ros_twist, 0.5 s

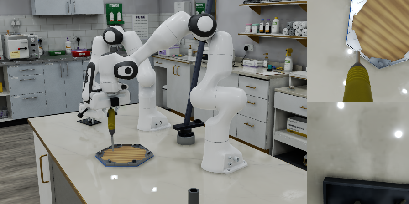R 350 -632 16, 0 0 -100, 42 -91 0, 9. L 477 91 259, 0 1 -100, -99 -17 0, 34. Camera 1062 1658 707, -45 -86 -23, -89 46 -2

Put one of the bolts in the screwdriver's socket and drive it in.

right_twist: {linear: {x: 0.000, y: 0.000, z: 0.004}, angular: {x: 0.00, y: 0.00, z: 0.00}}
right_gripper: {position: 0.000}
left_twist: {linear: {x: 0.000, y: 0.000, z: 0.000}, angular: {x: 0.00, y: 0.00, z: 0.00}}
left_gripper: {position: 0.027}
